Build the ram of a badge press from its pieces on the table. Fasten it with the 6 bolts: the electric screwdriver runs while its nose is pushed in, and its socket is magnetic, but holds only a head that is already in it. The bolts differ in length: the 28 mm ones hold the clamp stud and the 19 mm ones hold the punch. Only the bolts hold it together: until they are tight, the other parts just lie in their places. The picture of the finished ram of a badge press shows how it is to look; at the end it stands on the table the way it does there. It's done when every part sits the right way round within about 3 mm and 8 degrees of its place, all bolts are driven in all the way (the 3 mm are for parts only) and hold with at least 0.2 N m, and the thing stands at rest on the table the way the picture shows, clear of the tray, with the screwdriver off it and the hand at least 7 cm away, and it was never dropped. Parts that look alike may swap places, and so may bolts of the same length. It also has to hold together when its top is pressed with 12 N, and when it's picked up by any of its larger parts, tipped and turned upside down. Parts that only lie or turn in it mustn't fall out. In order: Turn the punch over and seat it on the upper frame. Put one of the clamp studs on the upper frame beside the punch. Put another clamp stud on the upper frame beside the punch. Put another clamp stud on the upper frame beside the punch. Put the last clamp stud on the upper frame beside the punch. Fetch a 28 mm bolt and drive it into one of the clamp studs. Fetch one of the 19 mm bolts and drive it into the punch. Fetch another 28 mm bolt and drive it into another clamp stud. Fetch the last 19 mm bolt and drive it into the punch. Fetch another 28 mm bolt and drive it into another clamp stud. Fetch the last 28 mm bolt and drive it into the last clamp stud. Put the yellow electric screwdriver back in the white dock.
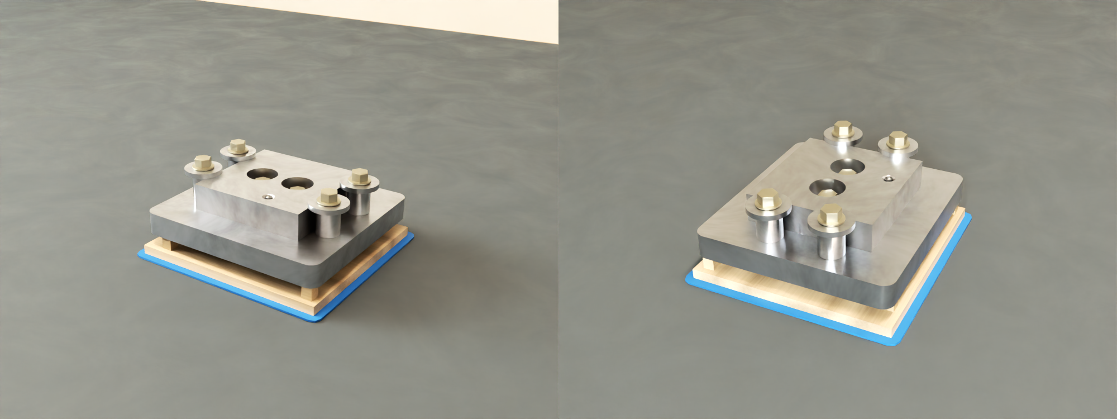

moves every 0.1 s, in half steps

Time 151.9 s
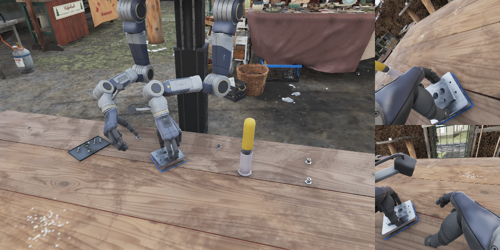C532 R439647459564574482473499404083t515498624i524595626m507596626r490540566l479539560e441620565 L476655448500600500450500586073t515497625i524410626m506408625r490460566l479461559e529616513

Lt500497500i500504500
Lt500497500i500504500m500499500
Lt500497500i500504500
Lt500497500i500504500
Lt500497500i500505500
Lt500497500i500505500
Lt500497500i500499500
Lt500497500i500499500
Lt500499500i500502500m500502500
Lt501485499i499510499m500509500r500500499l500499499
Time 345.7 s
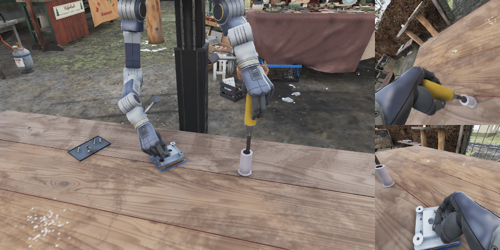C532 R476656447556583504508500400000t518543605i519552607m507545563r489543556l478542551e432618548 L548603427509600501475501597022t516474624i522436625m506439624r490457556l478458551e566607499

L504514504502500504500
L504524504500500504500t502479494i498515495
L502538502i498515495
L498546502500500502500
L498548502
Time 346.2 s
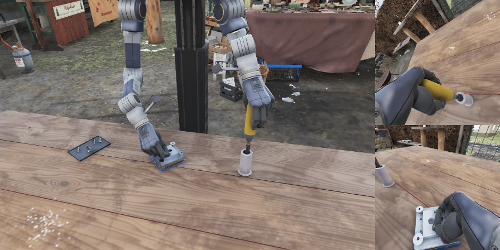C532 R476656447556583504508500400000t518543605i519552607m507545563r489543556l478542551e432618548 L549612427506600502475499597021t516474624i523436625m506439624r490457556l478458551e563611506

L496544502t502480494
L498540502i498514495
L498534502
L498526502
L498520502
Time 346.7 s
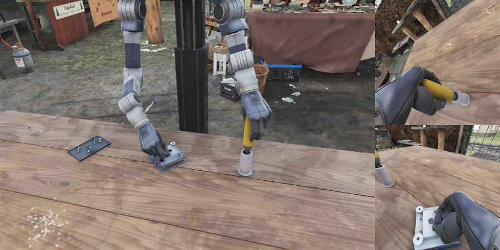C532 R476656447556583504508500400000t518543605i519552607m507545563r489543556l478542551e432618548 L549623427506600502475499597021t516474624i523436625m506439624r490457556l478458551e559615513

L500514502
L498510502
L498504504
L498500504
hold
hold
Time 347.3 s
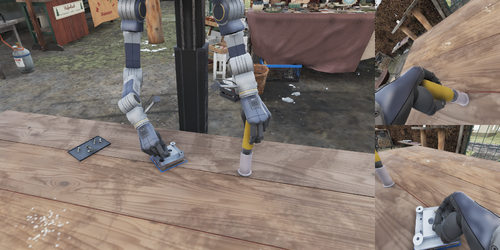C532 R476656447556583504508500400000t518543605i519552607m507545563r489543556l478542551e432618548 L548627427506600502475500597021t516474624i523436625m506439624r490457556l478458551e558616516

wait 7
L500498502t501480494
L498500502
L498502502t501489497i499508497m500504498
L500504502t500499500i500501500m500501500
Lt500501500i500499500m500499500
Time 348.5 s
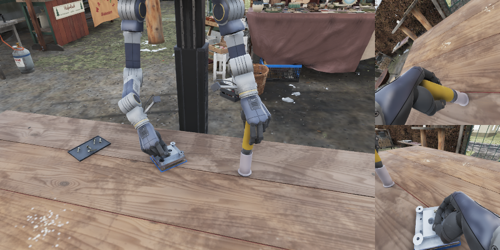C532 R476656447556583504508500400000t518543605i519552607m507545563r489543556l478542551e432618548 L548627427506600502475500597022t516475624i523436625m506439624r490457556l478458551e558616516

Lt500502500i500497500m500497500
Lt500503500i500497500m500495500
Lt500506500i500494500m500491501r500501502l500501501
Li500493500m500490501r500500504l499500503
Lt500503500r500502505l501503506
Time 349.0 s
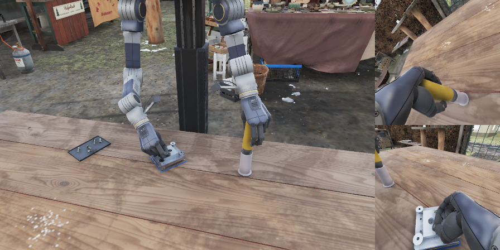C532 R476656447556583504508500400000t518543605i519552607m507545563r489543556l478542551e432618548 L549628427506600502475500597034t515480624i523430625m506432624r490457557l478458552e558616516

Lm500496501r500501505l501502506
Lt500499500r500501505l501502505
Lt500506500i500493500m500492500r500501505l500500502
Lt500507500i500492500m500492500l500500501
Ll500500501
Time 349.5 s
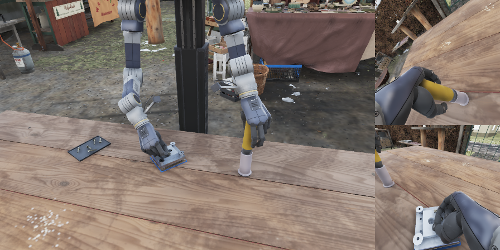C532 R476656447556583504508500400000t518543605i519552607m507545563r489543556l478542551e432618548 L549628427506600502475500597046t515484624i523423625m506423625r490459565l479461559e558616516

hold
Lm500499500
hold
Lt500503500i500497500m500497500
hold
Lt500502500
hold
L498488502
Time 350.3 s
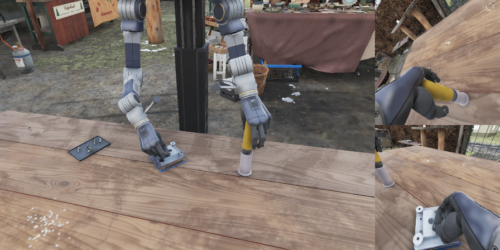C532 R476656447556583504508500400000t518543605i519552607m507545563r489543556l478542551e432618548 L548627427506600502475499597060t515491624i523415625m506416625r490460566l479461560e558616516

L498468502e518490478
L498448502
L500434500
L498426500
L498420502
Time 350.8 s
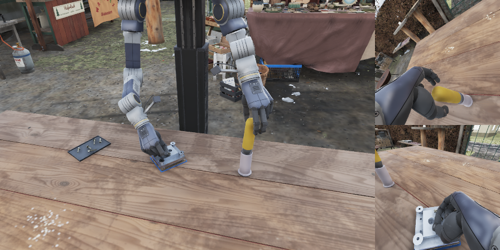C532 R476656447556583504508500400000t518543605i519552607m507545563r489543556l478542551e432618548 L548611427506600502475500597060t515491624i523415625m506416625r490460566l479461560e563611507

L498428504
L500444504
L500464504
L500482502
hold
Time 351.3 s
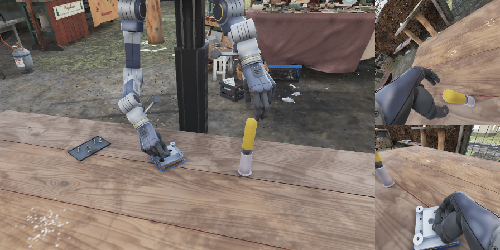C532 R476656447556583504508500400000t518543605i519552607m507545563r489543556l478542551e432618548 L548601427506600502475500597060t515491624i523415625m506416625r490460566l479461560e566606497

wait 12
Rt500503499i501496498
R498500502t500504498i501495497
hold
R498498502t500501499i500498498m500500502r500500502l501499503
R498496502t500496500i500504499m500498507r500499504
R500492502t500491501i499508500m500499507r501498509l500499505
R498486504t499493502i499506501m500499508l500499504
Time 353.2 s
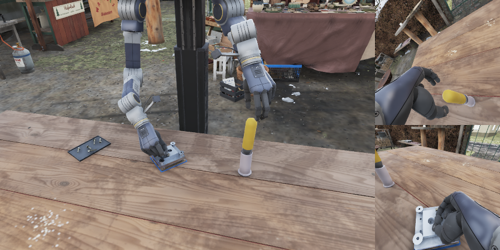C532 R476655447556583504508500400000t518539605i519556607m507544568r490542560l479541554e432618548 L548601427506600502475499597060t515491624i523415625m506416625r490460566l479461560e566606497

R495480505498502504500t499493501i499506501r500499506l500499505
R489474505499504512500m500499504l500499504
R483470506500504520500t500497500m500500502
R477470507499506528500
R472474505498508532500
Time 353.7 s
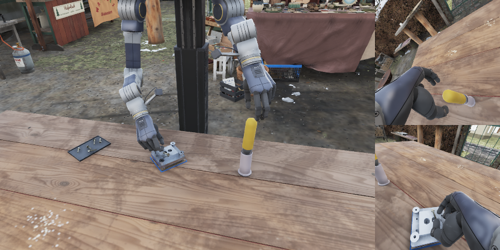C532 R471649448543590502504500400005t517532606i518561608m507543574r490541566l479539559e432618548 L548601427506600502475500597060t515491624i523415625m506416625r490460566l479461560e566606497

R475480507497508530500
R481486506499506524500
R489490505500504516500
R494494503
hold
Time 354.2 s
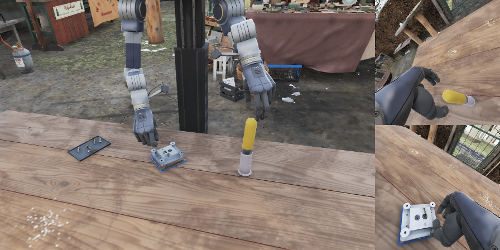C532 R466646449526597499499499400005t517532606i518562608m507543574r490541566l479539559e432618548 L548601427506600502475500597060t515491624i523415625m506416625r490460566l479461560e566606497

hold
hold
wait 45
R500498502500502500500
R502498502500508500500
R504498502500518500500t500501500i500499500
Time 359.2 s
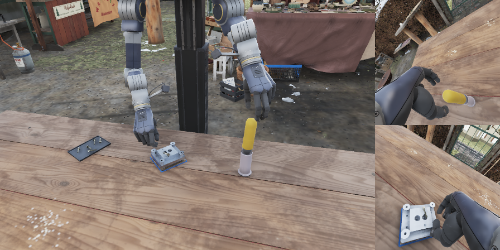C532 R467645448526597498495500400005t517532606i518562608m507543574r490541566l479539559e432618548 L548601427506600502475500597060t515491624i523415625m506416625r490460566l479461560e566606497

R506498503500528500500
R510498503500538500500
R512500501500546500500
R512500499500552500500
R514500498500554500500
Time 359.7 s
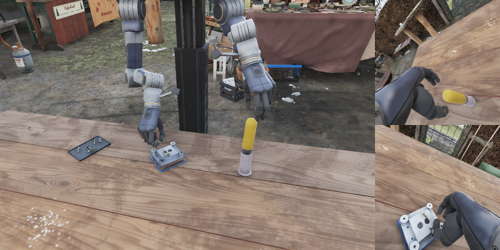C532 R469645448524597490460500408004t517533606i518561608m507543574r490541566l479539559e434618546 L548601427506600502475500597060t515491624i523415625m506416625r490460566l479461560e566606497

R514500500500552500500
R514502500500550500500
R512506499498542500500
R510510501500532500500
R506512503500522500500
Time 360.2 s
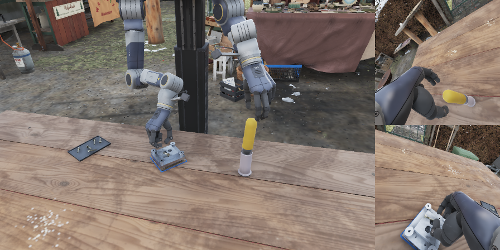C532 R473647447517597481427500432004t517533606i518561608m507543574r490541566l479539559e438616538 L548601427506600502475500597060t515491624i523415625m506416625r490460566l479461560e566606497

R500508502500512500500
R498506502
hold
hold
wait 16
R502500500
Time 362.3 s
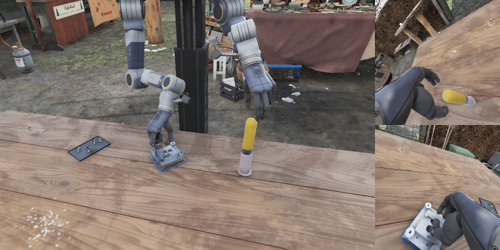C532 R473649447516597480423500436004t517533606i518561608m507543574r490541566l479539559e439616537 L548601427506600502475500597060t515491624i523415625m506416625r490460566l479461560e566606497

R504504498
R507510493
R509518491
R507522493
R505522495500500498500
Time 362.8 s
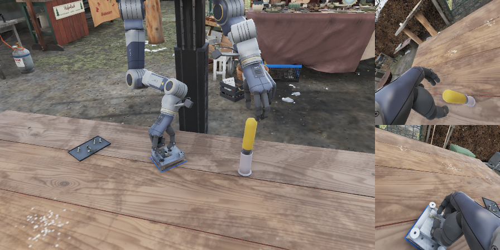C532 R475652445516597480423500436004t517533606i518561608m507543574r490541566l479539559e440615535 L548601427506600502475499597060t515491624i523415625m506416625r490460566l479461560e566606497

R504520498
R500516502
R498510502
R498506502
hold
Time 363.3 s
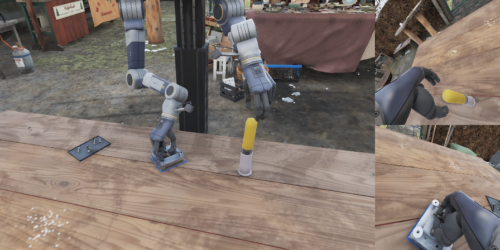C532 R476656444517596480423500436004t517533606i518561608m507544574r490541566l479539559e440615535 L548601427506600502475500597060t515491624i523415625m506416625r490460566l479461560e566606497

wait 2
Rt500502499i500497499m500500499r500500499
Rt501504498i501495498m500500497r500500497l500500497
R498502502t501506497i501494497l501500497
Rm500500497r500500497
Rt500503499i500497499m500500497r500500497l501501498
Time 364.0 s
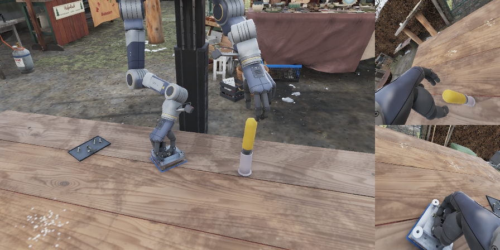C532 R476657444517597480423500436000t518538604i519555605m507544571r490541563l479539557e440615535 L548601427506600502475499597060t515491624i523415625m506416625r490460566l479461560e566606497

Rt500502500i500498500m500500497l500500498
Rt500502500m500500497r500500497l500500498
Rt500503500i501497499m500500497l500500498
Ri501496499m500500497r500501497l500501498
Rt500503499m500500497l500501498
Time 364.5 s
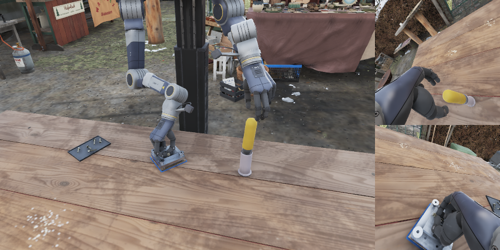C532 R476657444517597480423500436000t518539604i519555606m507544567r490541560l479540554e440615535 L548601427506600502475500597060t515491624i523415625m506416625r490460566l479461560e566606497

Rt500503499i500495498m500500497r500501497l500501498
Rt500504499m500501498r500501498
Rl500501499
Rm500501499r500501499
Rr500501499
hold
hold
hold
hold
hold
hold
hold
hold
hold
hold
hold
hold
hold
hold
hold
Ri501495497
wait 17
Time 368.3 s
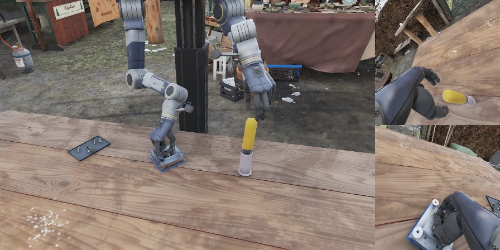C532 R476656444517596480423500436000t518540605i519554607m507545563r490543556l479542551e440615535 L548601427506600502475500597060t515491624i523415625m506416625r490460566l479461560e566606497

Le490504499
Le472512499
Le460514501
Le458514501
Le460512499
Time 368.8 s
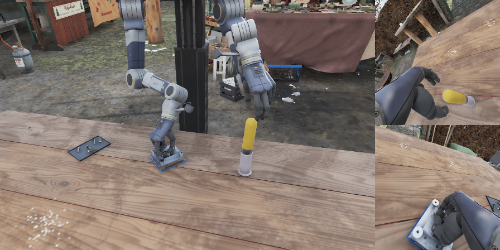C532 R476656444517596480423500436000t518540605i519554607m507545563r490543556l479542551e440615535 L548601427506600502475500597060t515491624i523415625m506416625r490460566l479461560e558608497

hold
Rt500503499
hold
hold
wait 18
L500500502
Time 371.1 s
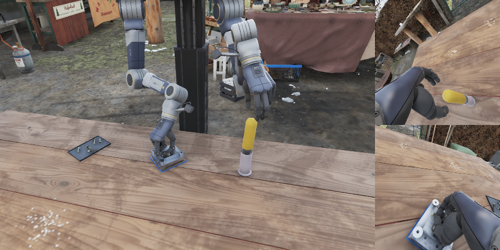C532 R476656444517596480423500436000t518539605i519554607m507545563r490543556l479542551e440615535 L548601427506600502475499597060t515491624i523415625m506416625r490460566l479461560e556609497

L500506502498500504500
L498514502495500509500
L496528504493500511500
L494542503495500511500
L494556501497500508500
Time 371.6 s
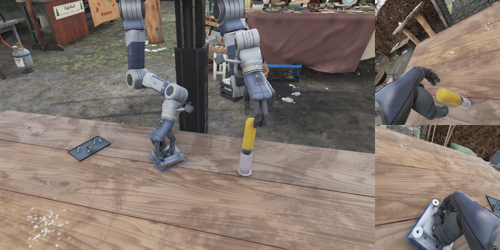C532 R476656444517596480423500436000t518539605i519554607m507545563r490543556l479542551e440615535 L547609427498600499475501597060t515491624i523415625m506416625r490460566l479461560e554613504

L496566498
L496570500
L496566502498500500500
L498554502
Rt500503500 L498540500
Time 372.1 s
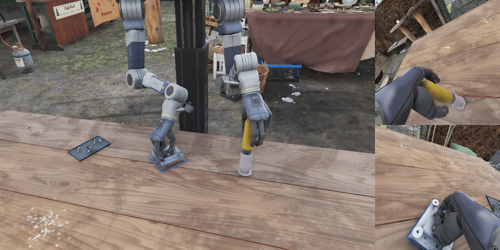C532 R476656444517596480423500436000t518539605i519554607m507545563r490543556l479542551e440615535 L547626427497600498475501597060t515491624i523415625m506416625r490460566l479461560e549618517

L498524500
L498514502
L500510502
Ri501494496
hold
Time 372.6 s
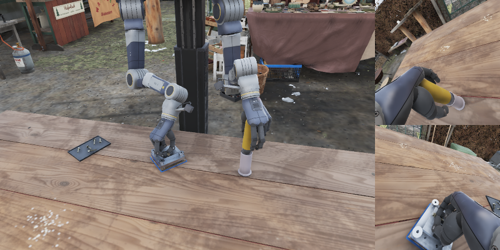C532 R476656444517596480423500436000t518540605i519554607m507545563r490543556l479542551e440615535 L547628426497600497475502597060t515491624i523415625m506416625r490460566l479461560e548618519

Lt500498500i500501500
Lt500492500i500504501m500503500r500500499l500500499
Lt501484499i500508500m500507499r500500497l500500497
Lt501479497i500511499m500511498
Lr500500497l501500497
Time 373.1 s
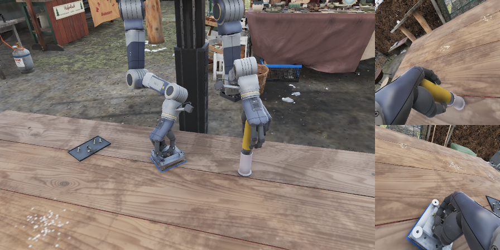C532 R476656444517596480423500436000t518540605i519554607m507545563r490543556l479542551e440615535 L547628426497600497475502597043t516481624i523423625m506422624r490460564l479461557e548618519

Lt502477494i499510499m500510498r500500497l501499498
Lt502475493i499508499m500507498r500500497l500499498
Lt502470491i499512498m500511498r500500497l500500498
Lt503469491i499510498m500510498r500500497l500500498
Lt503468490i500510498m500508499l500500498
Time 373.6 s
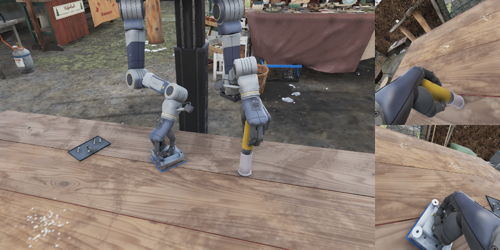C532 R475656445517596480423500436000t518539605i519554607m507545563r490543556l479542551e440615535 L547628427497600498475501597029t515478624i523434624m506435622r490460559l479460554e548618519

Lr500499498l500499498
L500508500t503467489r500499498
Ll500499499
Lr500499499l500499499
hold
Lr500499499
Lt504467489r499499499
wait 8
Li498509497
hold
hold
hold
hold
hold
Lm500507498
hold
hold
Rt501503499
hold
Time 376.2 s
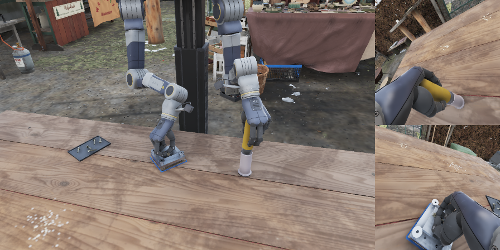C532 R475656445517596480423500436000t518539605i519554607m507545563r490543556l479542551e440615535 L547628427497600498475501597028t515478624i523434624m506435623r489458556l479458551e548618519

hold
hold
Lm499507497
hold
Li499508498
hold
Rt500503499
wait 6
L500504498
R500498498 L500498498
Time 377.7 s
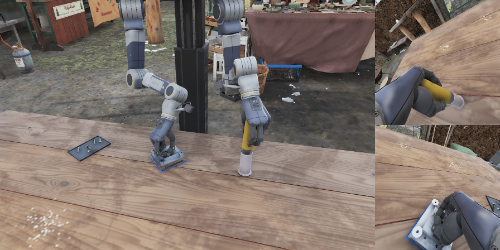C532 R475656445517596480423500436000t518539605i519554607m507545563r490543556l479542551e440615535 L547628427497600498475501597028t515478624i522434624m505435623r489458556l479458551e548618519

R500492498 L500484498
R498484498 L500464500
R498476500500496498500 L502440500t504468489i499510497
R498470504498490496500 L504420500
R499474506497482494500 L504416502
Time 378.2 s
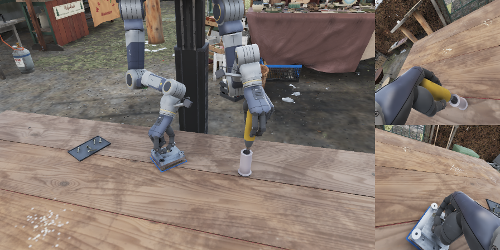C532 R475652444519596480425501433000t518539605i519554607m507545563r490543556l479542551e440615535 L548618426497600498475501597028t516477624i522433625m505434623r489458556l479458551e551616512

R499482506497476492500 L503420506
R501488506495472493500 L501430508498498500500
R503492506495470491500 L499444508500496504500t503470490
R503492506495470491500 L497462510505492511500t502470490m500509497
R501494506495470491500 L494484517510484519500i499512497
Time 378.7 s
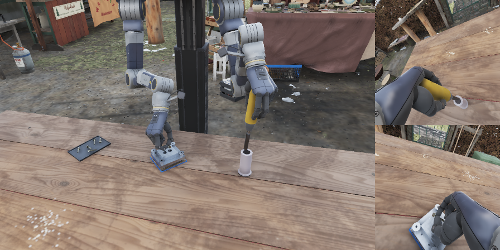C532 R477648445532593484448503415000t518539605i519554607m507545563r490543556l479542551e436618543 L548603428491600501470497595028t516476624i522432625m505434623r489458556l479458551e554611501

R503496506497470490500 L488502521515476526500
R503494506497470490500 L485512524520470534500
R503494506495470489500 L483520528523466540500
R503494506495468489500 L483524530523466540500e499506512
R503496506495468491500 L484528532522466538500t502471490i499513496e529504525
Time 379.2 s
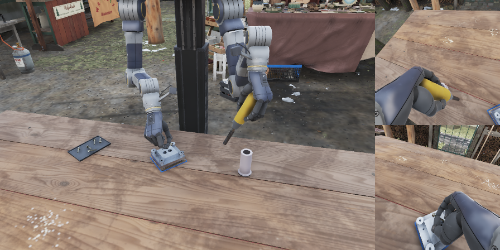C532 R478647446544589492475504403000t518539605i519554607m507545563r490543556l479542551e435619548 L542608435456589511450466580028t516476624i523432625m505434623r489458556l479458551e552612501

R503496506495470491500 L484530534524466537500m501510496e538506534
R503498506497470490500 L484534536523466540500e521512538
R503498506497470490500 L480534535523466540500
R500502504495472491500 L480536535523466540500
R498510504495478493500 L480538537523468540500
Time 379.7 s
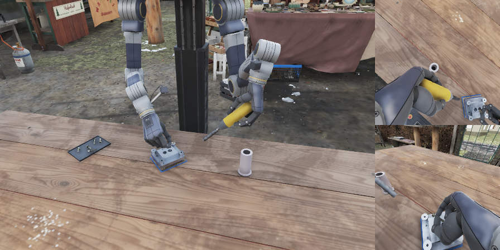C532 R480647447552585501500501400000t518539605i519554607m507545563r490543556l479542551e433619548 L536616443426567509448435554028t515476624i523432625m506433623r489458556l479458551e554616512

R498518504497484494500 L482540536522468538500
R500524504500490496500 L484542536522466538500
R500526502 L482544532520470534500
R498522502 L477546525515476526500
R498512502498500500500 L476542517510484519500
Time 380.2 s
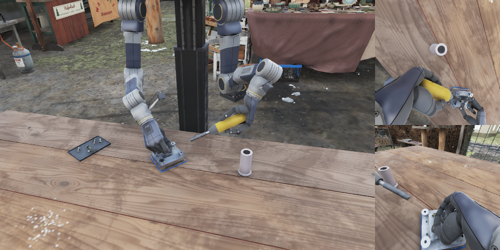C532 R480653448554584505508500400000t518539605i519554607m507545563r490543556l479542551e432618547 L531628451408539495462412526028t515476624i523432625m506433623r489458556l479458551e545620527

R498504502 L475534511505492509500
L478524505502498504500
L484516502
L492510501
Ri501495497
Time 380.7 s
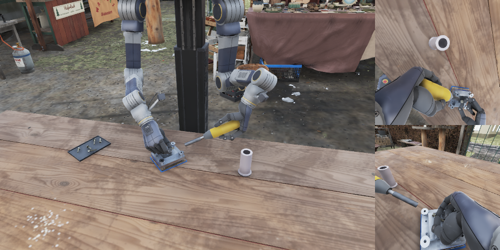C532 R479654448554584504508500400000t518539605i519554607m507545563r490543556l479542551e432618548 L526635451406534493465409522028t515476624i523432625m506433623r489458556l479458551e542620531

hold
hold
Rt500504499i501494497
Lm499511495
Lt503472490
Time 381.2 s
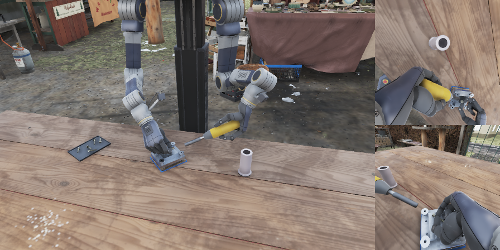C532 R479654448554584504508500400000t518539606i519554607m507545563r490543556l479542551e432618548 L526635451406534493465409523028t515476624i523432625m506433623r489458556l479458551e542620532

Rt500505498
hold
hold
Ri501494496
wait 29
Lt504472491i498513496
hold
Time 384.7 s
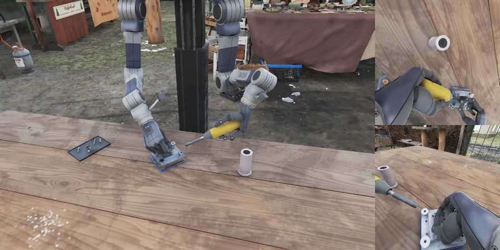C532 R479654448554584504508500400000t518539606i519554607m507545563r490543556l479542551e432618548 L526635451406534493465409523028t515476624i523432625m506433623r489458556l479458551e542620532

hold
Lm501511495
Lt502472490
R498500502 L496498502
R494502501500500502500 L492500503
